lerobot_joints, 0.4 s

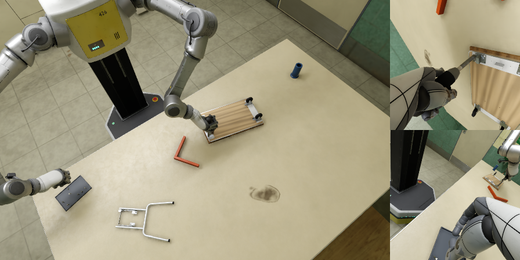R joints 42 78 -70 67 -47 75 67, 498 -495 849, -9 -4 -100, -11 99 -3, 0, tips 18 39 122, 19 62 123, 7 47 80, -11 43 71. L joints 94 33 -126 102 54 -86 51, 657 249 908, 0 95 -32, -84 17 51, 0, tips 25 -82 121, 25 -83 100, 6 -53 87, -12 -40 78. Torso joints 743. Base. Camera 1122 -135 1894, -41 23 -88, 57 82 -5
{"right_j1.pos": 41.5, "right_j2.pos": 78.3, "right_j3.pos": -70.2, "right_j4.pos": 67.4, "right_j5.pos": -47.5, "right_j6.pos": 75.1, "right_j7.pos": 67.0, "right_grip.pos": 0, "right_thumb_x.pos": 17.8, "right_thumb_y.pos": 39.5, "right_thumb_z.pos": 122.3, "right_index_x.pos": 18.9, "right_index_y.pos": 62.0, "right_index_z.pos": 123.5, "right_middle_x.pos": 7.2, "right_middle_y.pos": 47.4, "right_middle_z.pos": 79.8, "right_ring_x.pos": -11.0, "right_ring_y.pos": 43.3, "right_ring_z.pos": 71.3, "left_j1.pos": 93.8, "left_j2.pos": 32.8, "left_j3.pos": -125.8, "left_j4.pos": 102.4, "left_j5.pos": 53.7, "left_j6.pos": -86.2, "left_j7.pos": 50.9, "left_grip.pos": 0, "left_thumb_x.pos": 24.8, "left_thumb_y.pos": -81.6, "left_thumb_z.pos": 120.8, "left_index_x.pos": 24.9, "left_index_y.pos": -82.7, "left_index_z.pos": 99.7, "left_middle_x.pos": 5.6, "left_middle_y.pos": -52.6, "left_middle_z.pos": 87.0, "left_ring_x.pos": -12.0, "left_ring_y.pos": -40.0, "left_ring_z.pos": 77.7, "t1.pos": 743.0, "forward.pos": 0.0, "left.pos": 0.0, "turn_left.pos": 0.0}

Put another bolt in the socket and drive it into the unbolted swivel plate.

{"right_j1.pos": 39.1, "right_j2.pos": 75.9, "right_j3.pos": -70.5, "right_j4.pos": 62.2, "right_j5.pos": -46.5, "right_j6.pos": 73.8, "right_j7.pos": 64.4, "right_grip.pos": 0, "right_thumb_x.pos": 17.8, "right_thumb_y.pos": 39.3, "right_thumb_z.pos": 122.3, "right_index_x.pos": 18.7, "right_index_y.pos": 61.2, "right_index_z.pos": 123.4, "right_middle_x.pos": 7.1, "right_middle_y.pos": 47.8, "right_middle_z.pos": 79.2, "right_ring_x.pos": -11.0, "right_ring_y.pos": 43.3, "right_ring_z.pos": 71.4, "left_j1.pos": 93.8, "left_j2.pos": 33.0, "left_j3.pos": -125.7, "left_j4.pos": 102.6, "left_j5.pos": 53.6, "left_j6.pos": -86.1, "left_j7.pos": 51.0, "left_grip.pos": 0, "left_thumb_x.pos": 28.6, "left_thumb_y.pos": -95.4, "left_thumb_z.pos": 109.7, "left_index_x.pos": 24.6, "left_index_y.pos": -77.0, "left_index_z.pos": 98.3, "left_middle_x.pos": 5.6, "left_middle_y.pos": -52.2, "left_middle_z.pos": 83.3, "left_ring_x.pos": -12.3, "left_ring_y.pos": -41.4, "left_ring_z.pos": 72.1, "t1.pos": 743.1, "forward.pos": 0.0, "left.pos": -0.2, "turn_left.pos": 0.0}
